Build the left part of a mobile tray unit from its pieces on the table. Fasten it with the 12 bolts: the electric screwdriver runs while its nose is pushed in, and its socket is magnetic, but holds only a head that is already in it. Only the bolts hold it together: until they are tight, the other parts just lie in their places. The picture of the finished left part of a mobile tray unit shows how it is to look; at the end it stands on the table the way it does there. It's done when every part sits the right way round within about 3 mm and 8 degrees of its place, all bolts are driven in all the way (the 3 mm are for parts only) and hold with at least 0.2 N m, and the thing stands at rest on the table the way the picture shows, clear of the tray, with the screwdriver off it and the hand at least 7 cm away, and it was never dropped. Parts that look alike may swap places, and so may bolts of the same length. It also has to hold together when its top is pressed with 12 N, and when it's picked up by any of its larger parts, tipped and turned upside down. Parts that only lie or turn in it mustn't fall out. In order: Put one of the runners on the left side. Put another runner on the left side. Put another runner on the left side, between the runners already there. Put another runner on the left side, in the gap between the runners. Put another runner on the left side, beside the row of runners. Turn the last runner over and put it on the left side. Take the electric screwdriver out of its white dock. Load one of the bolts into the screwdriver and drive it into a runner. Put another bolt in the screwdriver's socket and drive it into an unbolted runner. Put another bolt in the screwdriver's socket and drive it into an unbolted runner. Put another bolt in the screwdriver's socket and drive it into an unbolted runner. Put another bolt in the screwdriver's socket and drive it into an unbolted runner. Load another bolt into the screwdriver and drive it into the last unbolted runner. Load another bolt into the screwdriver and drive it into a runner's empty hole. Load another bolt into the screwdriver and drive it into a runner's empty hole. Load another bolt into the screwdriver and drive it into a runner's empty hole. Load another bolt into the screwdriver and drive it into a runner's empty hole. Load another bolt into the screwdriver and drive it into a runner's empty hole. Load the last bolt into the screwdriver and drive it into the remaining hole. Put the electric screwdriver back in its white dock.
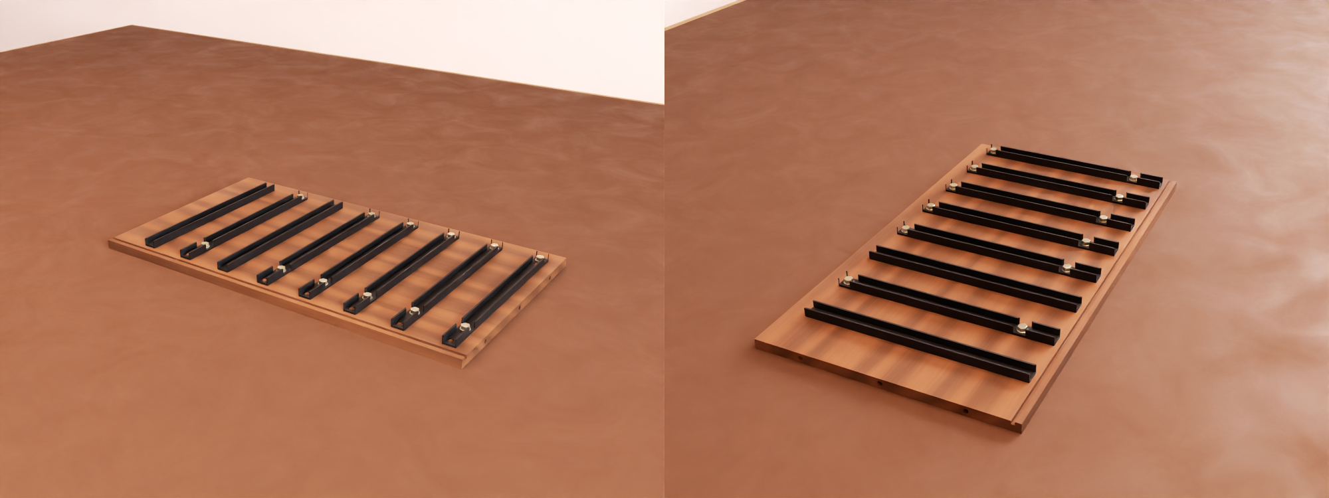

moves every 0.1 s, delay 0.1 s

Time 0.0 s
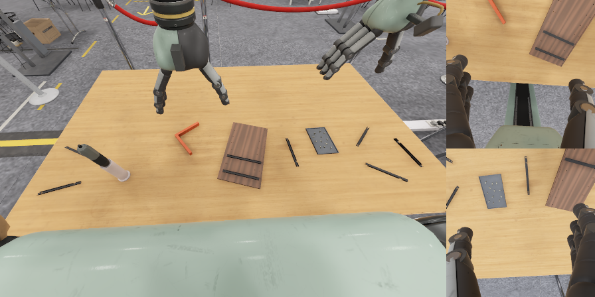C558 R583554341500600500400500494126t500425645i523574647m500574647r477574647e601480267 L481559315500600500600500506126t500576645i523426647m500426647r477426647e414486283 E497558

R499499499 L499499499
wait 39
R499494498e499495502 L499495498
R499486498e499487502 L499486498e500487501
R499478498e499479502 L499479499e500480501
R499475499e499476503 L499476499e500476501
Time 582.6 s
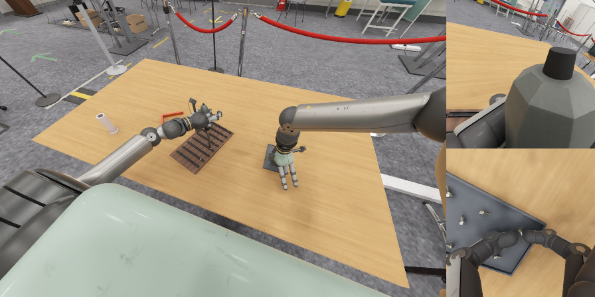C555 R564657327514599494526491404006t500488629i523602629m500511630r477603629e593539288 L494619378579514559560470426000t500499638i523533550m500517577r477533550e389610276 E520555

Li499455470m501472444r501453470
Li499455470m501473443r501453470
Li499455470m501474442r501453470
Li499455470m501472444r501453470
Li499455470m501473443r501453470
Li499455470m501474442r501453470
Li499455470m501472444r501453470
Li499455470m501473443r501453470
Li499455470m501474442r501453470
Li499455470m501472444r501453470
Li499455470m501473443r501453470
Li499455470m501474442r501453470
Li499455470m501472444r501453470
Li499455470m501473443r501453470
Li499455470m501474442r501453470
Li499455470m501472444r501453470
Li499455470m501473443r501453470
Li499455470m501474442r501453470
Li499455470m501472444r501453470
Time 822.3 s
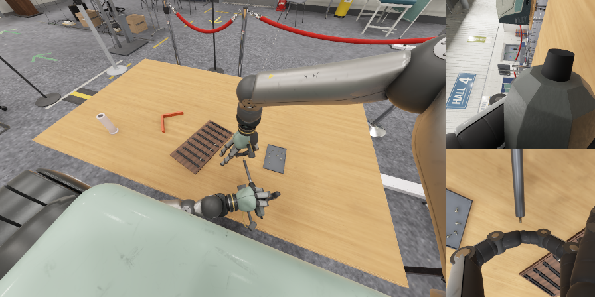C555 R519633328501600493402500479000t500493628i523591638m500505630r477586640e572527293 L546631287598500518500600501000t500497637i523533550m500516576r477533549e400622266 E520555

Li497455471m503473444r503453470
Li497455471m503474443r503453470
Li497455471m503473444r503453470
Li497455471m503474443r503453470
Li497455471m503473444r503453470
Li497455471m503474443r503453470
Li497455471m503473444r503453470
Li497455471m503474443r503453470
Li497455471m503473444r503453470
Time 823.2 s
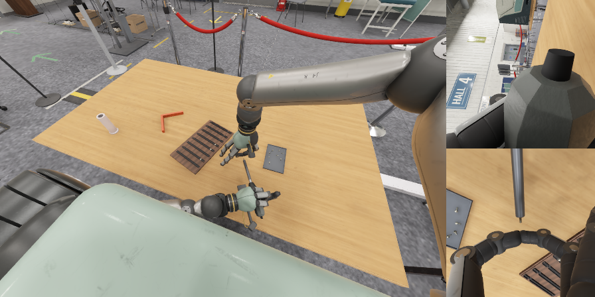C555 R519633328501600493402500479000t500493628i523591638m500505630r477586640e572527293 L546631287598500518500600501000t500497637i523533550m500516576r477533549e400622266 E520555

Li497455471m503474443r503453470
R500500499 Li497455471m503473444r503453470
R500500503 Li497455471m503474443r503453470
R499499509500501500500i500503498 Li497455471m503473444r503453470
R501499514500504501500t500500499i500504497m500498498r500503499 Li497455471m503474443r503453470
R503500517500508501500t500497500i500504497m500502499r500509495 Li497455471m503473444r503453470
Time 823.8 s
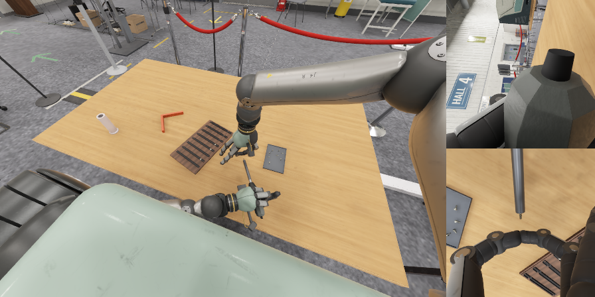C555 R519633330501600493402500479000t500493628i523592638m500505630r477586640e570527293 L546631287598500518500600501000t500497637i523533550m500516576r477533549e400622266 E520555

R510501517501515501500t500495501i500504497m500506500r500512492 Li497455471m503474443r503453470
R517502515501521501500i500504497r500511492e508507500 Li497455471m503473444r503453470
R523502510500527501500i500504497r500507494 Li497455471m503474443r503453470
R527502506500531501500i500504496r500504496 Li497455471m503473444r503453470
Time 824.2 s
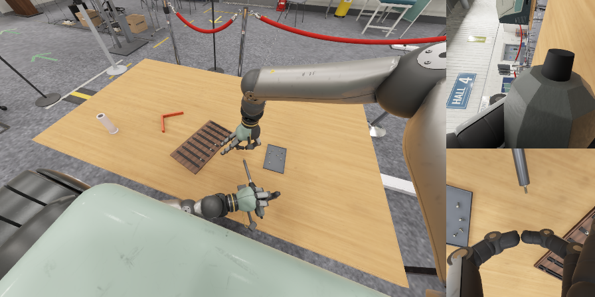C555 R523633338499600493400499500002t500489628i523596635m500509630r477598633e572530293 L546631287598500518500600501000t500497637i523533550m500516576r477533549e400622266 E520555

R529503503500532501500i500504496r500503497 Li497455471m503474443r503453470
R528504501500532501500r500504496 Li497455471m503473444r503453470
R527505501501532502500i500507494r500503498 L500495502497500500500i497455471m503474443r503453470
R526506502501532502500e527511492 L499489507493499499500i497455471m503473444r503453470
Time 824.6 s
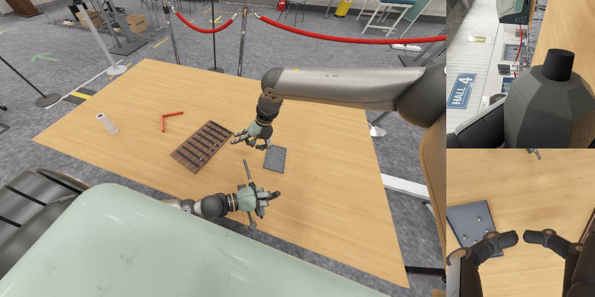C555 R534635340494600495411497546005t500488629i523597634m500510630r477599632e583535291 L546631287598500518500600501000t500497637i523533550m500516576r477533549e400622266 E520555

R526507502500532501500i500504496r500503497 L497480515488497497500i497455471m503474443r503453470
R527507503500532501500i500502498r500502498 L494473523482496495500i497455471m503473444r503453470
R528509502500532501500 L490467533475495494500i497455471m503474443r503453470
R528510502500532501500 L488464542471494493500i497455471m503473444r503453470
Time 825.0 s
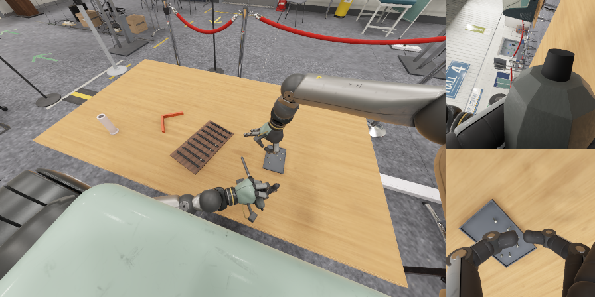C555 R546639342491600499444495583005t500488629i523602630m500511630r477602629e595541288 L545624294598498522506598482000t500497637i523533550m500516576r477533549e399621267 E520555

R528512501500532502500 L485464549470494491500i497455471m503474443r503453470
R527511502501531502500e519512488 L483467554470494491500i497455471m503473444r503453470
R526513502501529501500 L482471559469493492500i497455471m503474443r503453470e493487528
R523515502500526501500e511513492 L480475565468493491500i497455471m503473444r503453470
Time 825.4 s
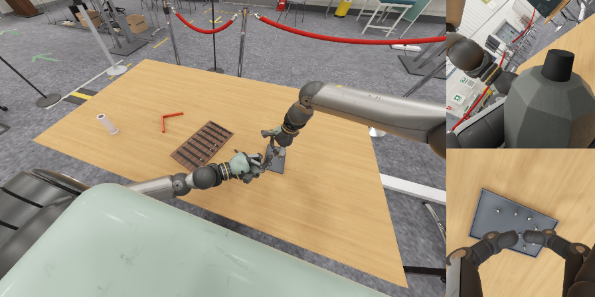C555 R558645343489599504489495599005t500488629i523603629m500511630r477603629e605548282 L538611315595497531521580443000t500497637i523533550m500516576r477533549e396617274 E520555

R516517500500519501500 L478484566468493491500i497455471m503474443r503453470
R511511502501512500500 L475487571469493491500i497455471m503473444r503453470
R505511498500506500500 L473496572469493491500i497455471m503474443r503453470
R502508498500502500500 L472504572469494492500i497455471m503473444r503453470e500484521
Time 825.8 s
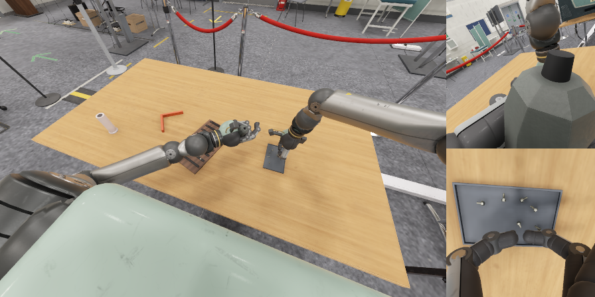C555 R565649344490599508519494598005t500488629i523603629m500511630r477603629e609551279 L528600345591501541537541417000t500497637i523533550m500516576r477533549e393609286 E520555

R500504498 L470511571469494492500i497455471m503474443r503453470
R500501499 L469517569469493492500i497455471m503473444r503453470
L473522559472494493500i497455471m503474443r503453470
L478524546477495494500i497455471m503473444r503453470e512498515
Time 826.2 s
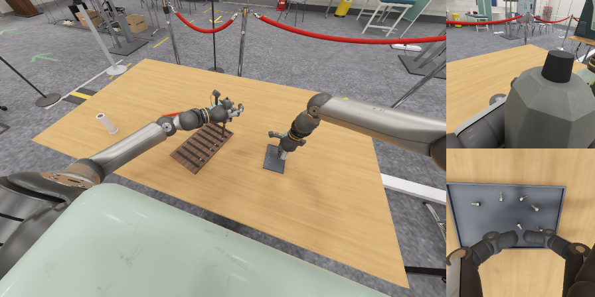C555 R566652344490599508521495598005t500488629i523603629m500511630r477603629e609553279 L515606377588509547548495412000t500497637i523533550m500516576r477533549e394605293 E520555

L486524529484497496500i497455471m503474443r503453470
L491522517490498498500i497455471m503473444r503453470
L496514506495498500500i497455471m503474443r503453470
L499508501i497455471m503473444r503453470
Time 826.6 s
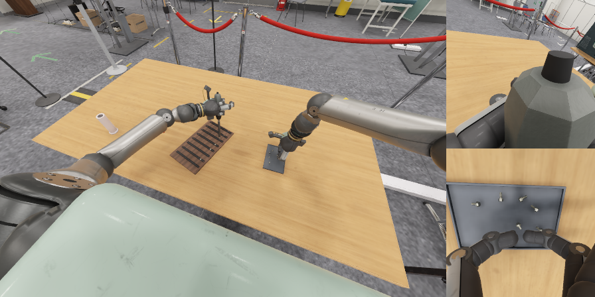C555 R566653344490599508521495598005t500488629i523603629m500511630r477603629e609553279 L508617392587514548550469419000t500497637i523533550m500516576r477533549e398606297 E520555

L501503499i497455471m503474443r503453470
L501500498i497455471m503473444r503453470
Li497455471m503474443r503453470
Li497455471m503473444r503453470
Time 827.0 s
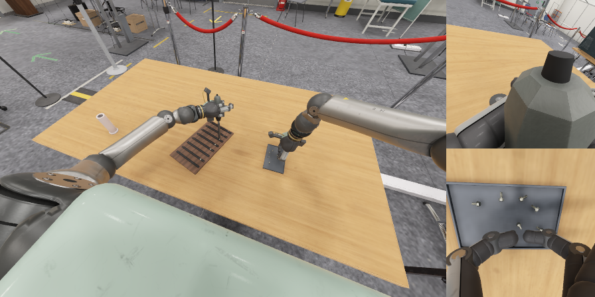C555 R566653344490599508521495598005t500488629i523603629m500511630r477603629e609553279 L508620392586515549551468420000t500497637i523533550m500516576r477533549e399606297 E520555

Li497455471m503474443r503453470
Li497455471m503473444r503453470
Li497455471m503474443r503453470
Li497455471m503473444r503453470
Li497455471m503474443r503453470
Li497455471m503473444r503453470
Li497455471m503474443r503453470
Li497455471m503473444r503453470
Li497455471m503474443r503453470
Li497455471m503473444r503453470
Li497455471m503474443r503453470
Li497455471m503473444r503453470
Li497455471m503474443r503453470
Li497455471m503473444r503453470
Li497455471m503474443r503453470
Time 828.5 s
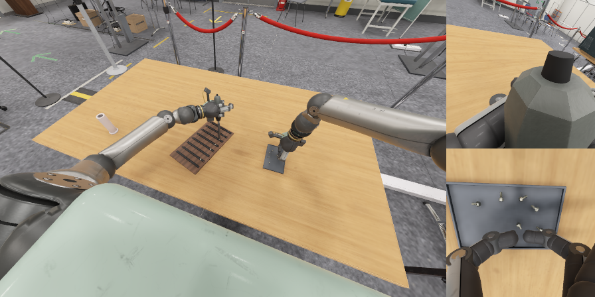C555 R566653344490599508521495598005t500488629i523603629m500511630r477603629e609553279 L508620392586515549551468420000t500497637i523533550m500516576r477533549e399606297 E520555

Li497455471m503473444r503453470
Li497455471m503474443r503453470
Li497455471m503473444r503453470
Li497455471m503474443r503453470
Li497455471m503473444r503453470
Li497455471m503474443r503453470
Li497455471m503473444r503453470
Li497455471m503474443r503453470
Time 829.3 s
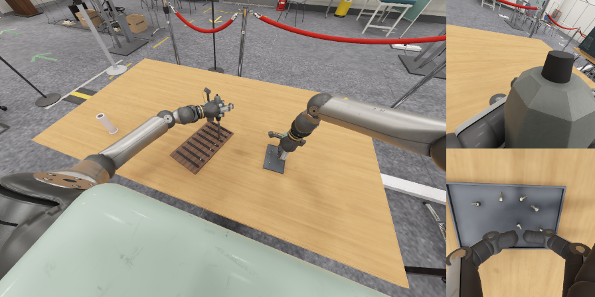C555 R566653344490599508521495598005t500488629i523603629m500511630r477603629e609553279 L508620392586515549551468420000t500497637i523533550m500516576r477533549e399606297 E520555

Li497455471m503473444r503453470
Li497455471m503474443r503453470
Li497455471m503473444r503453470
Li497455471m503474443r503453470
Li497455471m503473444r503453470
Li497455471m503474443r503453470
Li497455471m503473444r503453470
Li497455471m503474443r503453470
Li497455471m503473444r503453470
Li497455471m503474443r503453470
Li497455471m503473444r503453470
Li497455471m503474443r503453470
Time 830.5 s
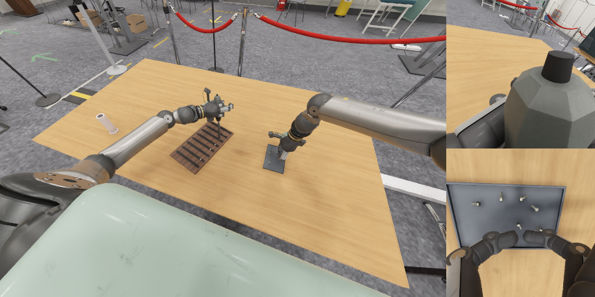C555 R566653344490599508521495598005t500488629i523603629m500511630r477603629e609553279 L508620392586515549551468420000t500497637i523533550m500516576r477533549e399606297 E520555

Li497455471m503473444r503453470
Li497455471m503474443r503453470
Li497455471m503473444r503453470
Li497455471m503474443r503453470
Li497455471m503473444r503453470
Li497455471m503474443r503453470
Li497455471m503473444r503453470
Li497455471m503474443r503453470
Li497455471m503473444r503453470
R500499499500501500500 Li497455471m503474443r503453470
R500500499501502500500 Li497455471m503473444r503453470
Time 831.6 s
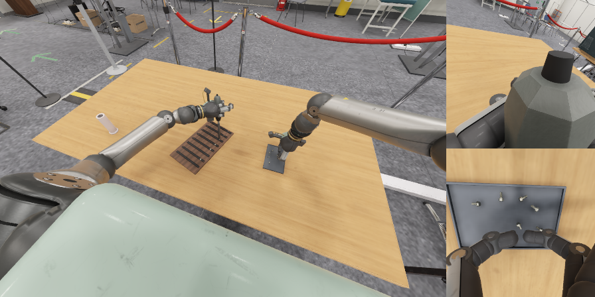C555 R566653344490599508521495598005t500488629i523603629m500511630r477603629e609553279 L508620392586515549551468420000t500497637i523533550m500516576r477533549e399606297 E520555

R500502499501504500500 Li497455471m503474443r503453470
R501503499501506500500 Li497455471m503473444r503453470
R501504499502507500500 Li497455471m503474443r503453470
R501504499502508500500 Li497455471m503473444r503453470
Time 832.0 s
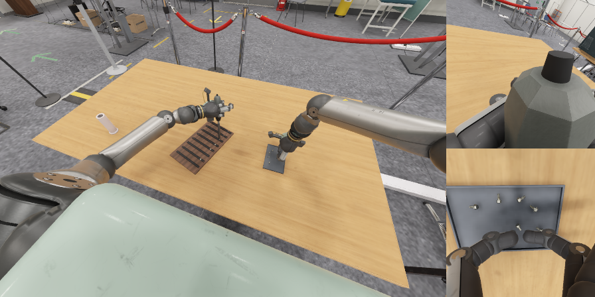C555 R566653344490599509526494596005t500488629i523603629m500511630r477603629e609554279 L508620392586515549551468420000t500497637i523533550m500516576r477533549e399606297 E520555

R501504499501507500500 Li497455471m503474443r503453470
R501505499501505499500 Li497455471m503473444r503453470
R500505499 Li497455471m503474443r503453470
R500505499501501500500 Li497455471m503473444r503453470
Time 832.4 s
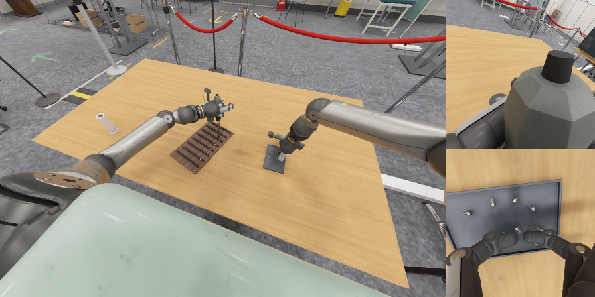C555 R566656344492599512536492593005t500488629i523603629m500511630r477603629e610556278 L508620392586515549551468420000t500497637i523533550m500516576r477533549e399606297 E520555

R501504499 Li497455471m503474443r503453470
R501504498 Li497455471m503473444r503453470
R500499499 Li497455471m503474443r503453470
Rt500499501 Li497455471m503473444r503453470
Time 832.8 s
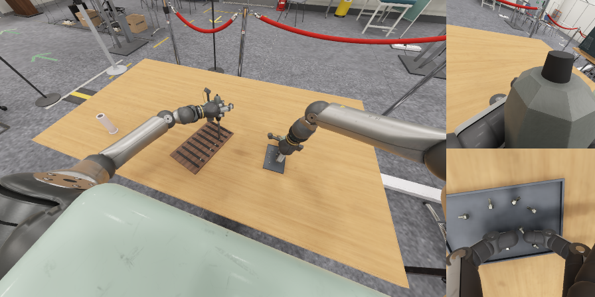C555 R566658344492599513536491593005t500488628i523603629m500510630r477603629e610558278 L508620392586515549551468420000t500497637i523533550m500516576r477533549e399606297 E520555

R500499499 Li497455471m503474443r503453470
Li497455471m503473444r503453470
Li497455471m503474443r503453470
Li497455471m503473444r503453470
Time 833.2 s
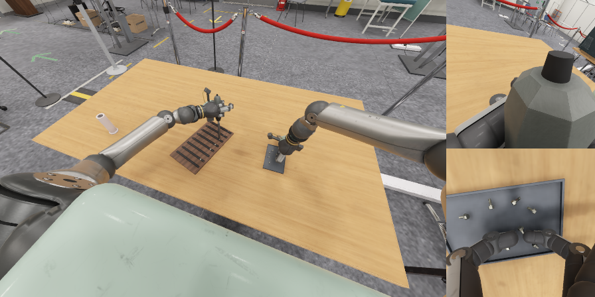C555 R566657344492599513536491593005t500488629i523603629m500511630r477603629e610557278 L508620392586515549551468420000t500497637i523533550m500516576r477533549e399606297 E520555

Li497455471m503474443r503453470
Rt500499501 Li497455471m503473444r503453470
Li497455471m503474443r503453470
Li497455471m503473444r503453470
Li497455471m503474443r503453470
Li497455471m503473444r503453470
Li497455471m503474443r503453470
Rt500498501 Li497455471m503473444r503453470
Li497455471m503474443r503453470
Li497455471m503473444r503453470
Li497455471m503474443r503453470
Li497455471m503473444r503453470
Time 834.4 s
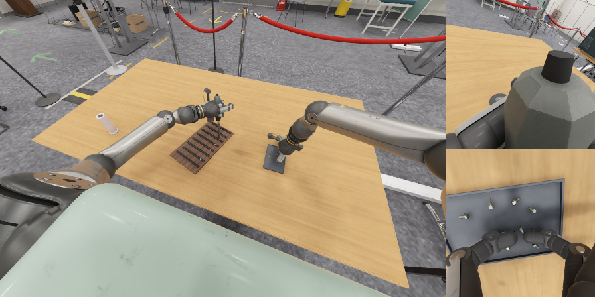C555 R566657344492599513536491593006t500487629i523603629m500510630r477603629e610557278 L508620392586515549551468420000t500497637i523533550m500516576r477533549e399606297 E520555

Rt500499501 Li497455471m503474443r503453470
Li497455471m503473444r503453470
Li497455471m503474443r503453470
Li497455471m503473444r503453470
Li497455471m503474443r503453470
Li497455471m503473444r503453470
Li497455471m503474443r503453470
Li497455471m503473444r503453470
Li497455471m503474443r503453470
Li497455471m503473444r503453470
Li497455471m503474443r503453470
Li497455471m503473444r503453470
Li497455471m503474443r503453470
Li497455471m503473444r503453470
Li497455471m503474443r503453470
Li497455471m503473444r503453470
Rt500500501 Li497455471m503474443r503453470
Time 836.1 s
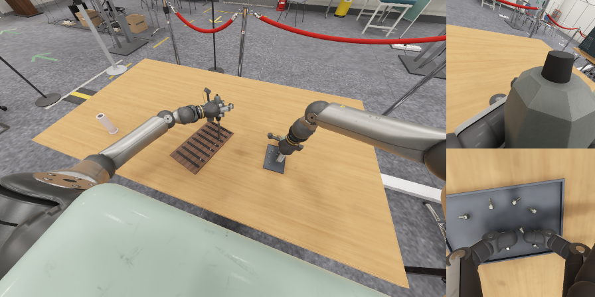C555 R566657344492599513536491593006t500487629i523603629m500510630r477603629e610557278 L508620392586515549551468420000t500497637i523533550m500516576r477533549e399606297 E520555

Li497455471m503473444r503453470
Li497455471m503474443r503453470
Li497455471m503473444r503453470
Rt500499501 Li497455471m503474443r503453470
Li497455471m503473444r503453470
Li497455471m503474443r503453470
Li497455471m503473444r503453470
Li497455471m503474443r503453470
Li497455471m503473444r503453470
Li497455471m503474443r503453470
Li497455471m503473444r503453470
Li497455471m503474443r503453470
Li497455471m503473444r503453470
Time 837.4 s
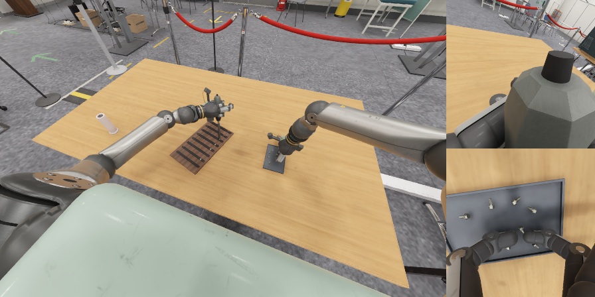C555 R566657344492599513536491593006t500487629i523603629m500510630r477603629e610557278 L508620392586515549551468420000t500497637i523533550m500516576r477533549e399606297 E520555

Li497455471m503474443r503453470
Li497455471m503473444r503453470
Li497455471m503474443r503453470
Li497455471m503473444r503453470
Rt500499500 Li497455471m503474443r503453470
Li497455471m503473444r503453470
Li497455471m503474443r503453470
Li497455471m503473444r503453470
Li497455471m503474443r503453470
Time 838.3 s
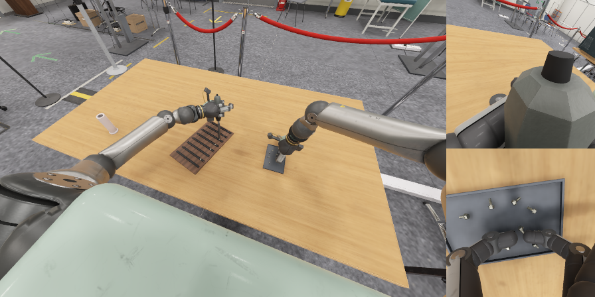C555 R566657344492599513536491593006t500487629i523603629m500511630r477603629e610557278 L508620392586515549551468420000t500497637i523533550m500516576r477533549e399606297 E520555

Li497455471m503473444r503453470
Li497455471m503474443r503453470
Li497455471m503473444r503453470
Rt500499501 Li497455471m503474443r503453470
Li497455471m503473444r503453470
Li497455471m503474443r503453470
Li497455471m503473444r503453470
Li497455471m503474443r503453470
Li497455471m503473444r503453470
Li497455471m503474443r503453470
Rt500500501 Li497455471m503473444r503453470
Li497455471m503474443r503453470
Li497455471m503473444r503453470
Li497455471m503474443r503453470
Li497455471m503473444r503453470
Li497455471m503474443r503453470
Rt500499501 Li497455471m503473444r503453470
Li497455471m503474443r503453470
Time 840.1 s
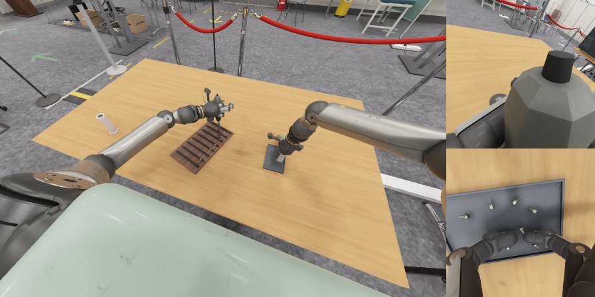C555 R566657344492599513536491593006t500487629i523603629m500510630r477603629e610557278 L508620392586515549551468420000t500497637i523533550m500516576r477533549e399606297 E520555

Li497455471m503473444r503453470
Li497455471m503474443r503453470
Li497455471m503473444r503453470
Li497455471m503474443r503453470
Li497455471m503473444r503453470
Li497455471m503474443r503453470
Li497455471m503473444r503453470
Li497455471m503474443r503453470
Li497455471m503473444r503453470
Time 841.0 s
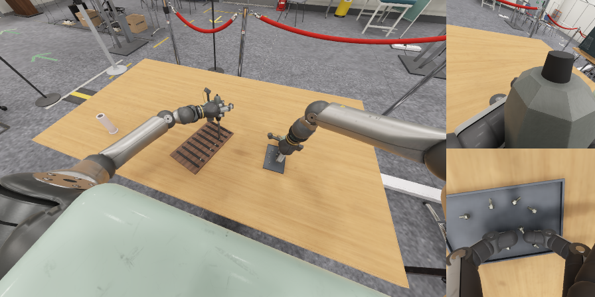C555 R566657344492599513536491593006t500487629i523603629m500510630r477603629e610557278 L508620392586515549551468420000t500497637i523533550m500516576r477533549e399606297 E520555

Rt500499500 Li497455471m503474443r503453470
Li497455471m503473444r503453470
Li497455471m503474443r503453470
Li497455471m503473444r503453470
Li497455471m503474443r503453470
Li497455471m503473444r503453470
Li497455471m503474443r503453470
Li497455471m503473444r503453470
Li497455471m503474443r503453470
Li497455471m503473444r503453470
Rt500500501 Li497455471m503474443r503453470
Li497455471m503473444r503453470
Li497455471m503474443r503453470
Li497455471m503473444r503453470
Rt500499501 Li497455471m503474443r503453470
Li497455471m503473444r503453470
Li497455471m503474443r503453470
Li497455471m503473444r503453470
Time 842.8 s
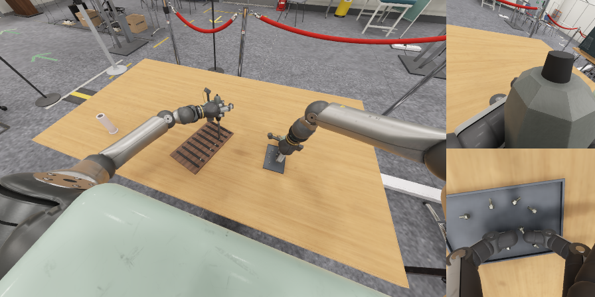C555 R566657344492599513536491593006t500487629i523603629m500511630r477603629e610557278 L508620392586515549551468420000t500497637i523533550m500516576r477533549e399606297 E520555

Li497455471m503474443r503453470
Li497455471m503473444r503453470
Li497455471m503474443r503453470
Li497455471m503473444r503453470
Li497455471m503474443r503453470
Li497455471m503473444r503453470
Li497455471m503474443r503453470
Li497455471m503473444r503453470
L501499498i497455471m503474443r503453470
L501500498i497455471m503473444r503453470
L501501498i497455471m503474443r503453470
L501501498i497455471m503473444r503453470
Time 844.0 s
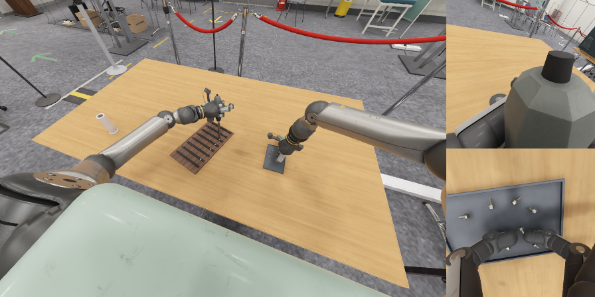C555 R566657344492599513536491593006t500487629i523603629m500510630r477603629e610557278 L508620392586515549551468420000t500497637i523533550m500516576r477533549e399606297 E520555

L501502498i497455471m503474443r503453470
L500503498i497455471m503473444r503453470
L500502499i497455471m503474443r503453470
L501498498i497455471m503473444r503453470
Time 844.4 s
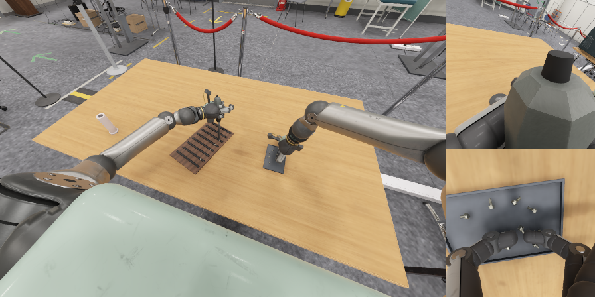C555 R566657344492599513536491593006t500487629i523603629m500510630r477603629e610557278 L508621392586516549551468420000t500497637i523533550m500516576r477533549e399607296 E520555

R500499499 L501498498i497455471m503474443r503453470
Li497455471m503473444r503453470
Rt500499500 Li497455471m503474443r503453470
Li497455471m503473444r503453470
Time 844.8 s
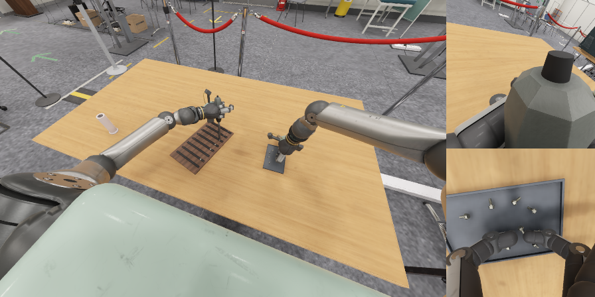C555 R566657344492599513536491593006t500487629i523603629m500510630r477603629e610557278 L508621392586516549551468420000t500497637i523533550m500516576r477533549e399607296 E520555

Li497455471m503474443r503453470
Li497455471m503473444r503453470
Rt500501500 Li497455471m503474443r503453470
Li497455471m503473444r503453470
Li497455471m503474443r503453470
Li497455471m503473444r503453470
Li497455471m503474443r503453470
Li497455471m503473444r503453470
Li497455471m503474443r503453470
Li497455471m503473444r503453470
Li497455471m503474443r503453470
Li497455471m503473444r503453470
Li497455471m503474443r503453470
Li497455471m503473444r503453470
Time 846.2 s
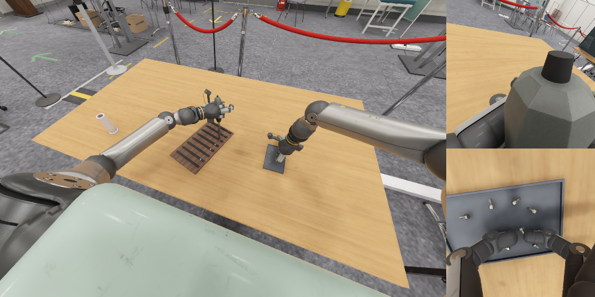C555 R566657344492599513536491593006t500488629i523603629m500510630r477603629e610557278 L508621392586516549551468420000t500497637i523533550m500516576r477533549e399607296 E520555

Li497455471m503474443r503453470
Li497455471m503473444r503453470
Li497455471m503474443r503453470
Li497455471m503473444r503453470
Li497455471m503474443r503453470
Li497455471m503473444r503453470
Li497455471m503474443r503453470
Li497455471m503473444r503453470
Li497455471m503474443r503453470
Li497455471m503473444r503453470
Li497455471m503474443r503453470
Li497455471m503473444r503453470
Li497455471m503474443r503453470
Li497455471m503473444r503453470
Li497455471m503474443r503453470
Li497455471m503473444r503453470
Li497455471m503474443r503453470
Li497455471m503473444r503453470
Li497455471m503474443r503453470
Li497455471m503473444r503453470
Li497455471m503474443r503453470
Li497455471m503473444r503453470
Li497455471m503474443r503453470
Li497455471m503473444r503453470
Li497455471m503474443r503453470
Li497455471m503473444r503453470
Li497455471m503474443r503453470
Li497455471m503473444r503453470
Li497455471m503474443r503453470
Li497455471m503473444r503453470
Li497455471m503474443r503453470
Li497455471m503473444r503453470
Li497455471m503474443r503453470
Li497455471m503473444r503453470
Li497455471m503474443r503453470
Li497455471m503473444r503453470
Li497455471m503474443r503453470
Li497455471m503473444r503453470
Li497455471m503474443r503453470
Li497455471m503473444r503453470
Li497455471m503474443r503453470
Li497455471m503473444r503453470
Li497455471m503474443r503453470
Li497455471m503473444r503453470
Li497455471m503474443r503453470
Li497455471m503473444r503453470
Li497455471m503474443r503453470
Li497455471m503473444r503453470
Li497455471m503474443r503453470
Li497455471m503473444r503453470
Li497455471m503474443r503453470
Li497455471m503473444r503453470
Li497455471m503474443r503453470
Li497455471m503473444r503453470
Li497455471m503474443r503453470
Li497455471m503473444r503453470
Li497455471m503474443r503453470
Li497455471m503473444r503453470
Li497455471m503474443r503453470
Li497455471m503473444r503453470
Li497455471m503474443r503453470
Li497455471m503473444r503453470
Li497455471m503474443r503453470
Li497455471m503473444r503453470
Li497455471m503474443r503453470
Li497455471m503473444r503453470
L500499499i497455471m503474443r503453470
Li497455471m503473444r503453470
L500500500i497455471m503474443r503453470
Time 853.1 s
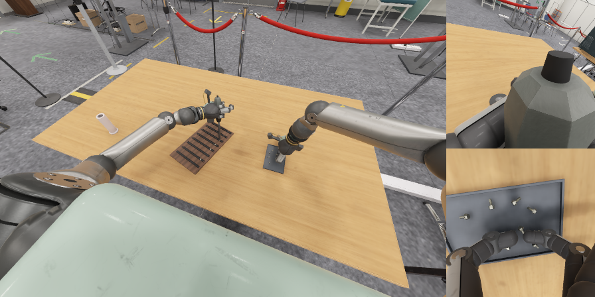C555 R566657344492599513536491593006t500488629i523603629m500511630r477603629e610557278 L508621392586516549551468420000t500497637i523533550m500516576r477533549e399607296 E520555

Li497455471m503473444r503453470
L500499500i497455471m503474443r503453470
L499499500i497455471m503473444r503453470
L499499500i497455471m503474443r503453470
